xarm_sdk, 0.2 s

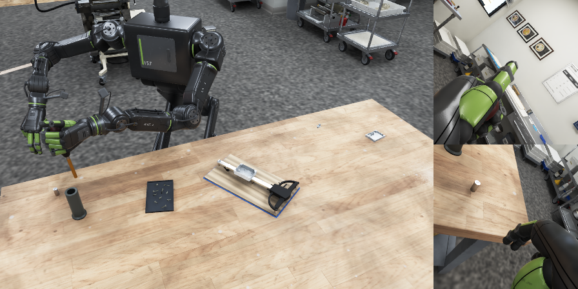R 496 -324 86, 0 -2 -100, 98 20 0, 84, tips 15 -3 124, 24 97 125, 6 96 125, -10 40 66, -21 39 59. L 702 -94 339, 32 -94 9, -95 -32 -4, 0, tips 67 -95 80, 21 -44 81, 5 -39 76, -12 -38 74, -30 -51 78. Base. Camera 1308 604 907, -75 -22 -62, -28 96 1
right.set_servo_cartesian([495.7, -323.7, 86.3, -179.8, 0.9, 101.3])
right.set_gripper_position(745)
right.move_thumb(14.9, -2.8, 124.5)
right.move_index(23.5, 96.6, 125.3)
right.move_middle(6.2, 96.0, 125.3)
right.move_ring(-9.8, 40.0, 65.8)
right.move_little(-21.1, 39.3, 59.3)
left.set_servo_cartesian([701.6, -94.1, 338.8, -24.1, -84.0, 132.9])
left.set_gripper_position(0)
left.move_thumb(67.3, -94.7, 79.6)
left.move_index(21.4, -44.4, 80.6)
left.move_middle(4.8, -39.2, 76.1)
left.move_ring(-11.6, -38.0, 74.3)
left.move_little(-29.5, -51.1, 78.1)
base.move(0.0, 0.0, 0.0)

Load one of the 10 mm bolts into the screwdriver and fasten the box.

right.set_servo_cartesian([495.8, -323.6, 86.1, -179.7, 0.9, 101.3])
right.set_gripper_position(747)
right.move_thumb(14.9, -3.0, 124.4)
right.move_index(23.4, 95.8, 125.2)
right.move_middle(6.1, 96.2, 125.3)
right.move_ring(-9.8, 40.0, 65.9)
right.move_little(-21.1, 39.7, 59.0)
left.set_servo_cartesian([701.6, -93.7, 339.1, -25.0, -84.3, 133.8])
left.move_thumb(64.6, -95.9, 80.0)
left.move_index(21.4, -43.9, 77.1)
left.move_middle(4.9, -39.7, 72.6)
left.move_ring(-11.6, -38.5, 70.8)
left.move_little(-29.4, -50.8, 77.3)
base.move(-1.1, 3.0, 2.8)
